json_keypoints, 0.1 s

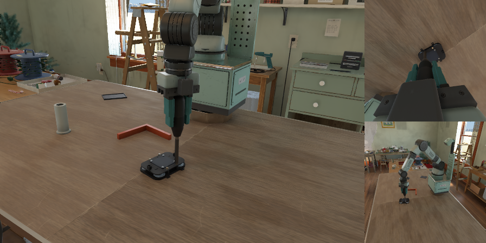R 452 123 152, 0 0 -100, 87 -50 0, 35. Camera 1023 478 414, -80 -48 -37, -52 85 3
{"arm": {"points": [452.6, 123.8, 272.1, 428.4, 137.3, 152.1, 476.5, 109.7, 152.1]}}

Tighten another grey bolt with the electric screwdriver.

{"arm": {"points": [450.0, 123.4, 258.6, 429.5, 134.1, 138.7, 469.1, 111.3, 138.6]}}
